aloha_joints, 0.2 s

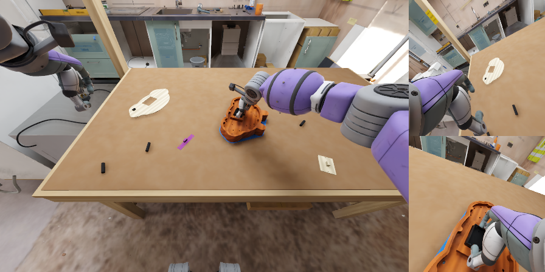R joints 112 28 -101 62 63 -52 74, 699 -166 800, -4 20 -98, 92 -38 -11, 27, tips 16 19 107, 16 78 108, 6 44 64, -10 42 57. L joints 112 71 -61 127 64 -98 69, 479 290 1032, 0 0 -100, -94 -35 0, 30, tips 16 -15 107, 16 -78 108, 6 -44 74, -10 -40 66. Torso joints 372. Base. Head 0 50. Camera 181 0 1247, 64 0 -77, 0 -100 0
[1.956, 1.233, -1.058, 2.209, 1.123, -1.703, 1.196, 0.32, 0.016, -0.015, 0.107, 0.016, -0.078, 0.108, 0.006, -0.044, 0.074, -0.010, -0.040, 0.066, 1.950, 0.483, -1.762, 1.079, 1.101, -0.902, 1.294, 0.28, 0.016, 0.019, 0.107, 0.016, 0.078, 0.108, 0.006, 0.044, 0.064, -0.010, 0.042, 0.057, 0.372, 0.000, 0.000, 0.000, 0.000, 0.871]

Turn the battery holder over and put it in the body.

[1.957, 1.232, -1.058, 2.208, 1.123, -1.704, 1.196, 0.31, 0.016, -0.015, 0.107, 0.016, -0.078, 0.108, 0.006, -0.044, 0.074, -0.010, -0.040, 0.066, 1.957, 0.449, -1.770, 1.035, 1.114, -0.940, 1.260, 0.13, 0.016, 0.022, 0.105, 0.017, 0.073, 0.107, 0.006, 0.044, 0.065, -0.010, 0.041, 0.058, 0.372, 0.000, 0.000, 0.000, 0.000, 0.871]
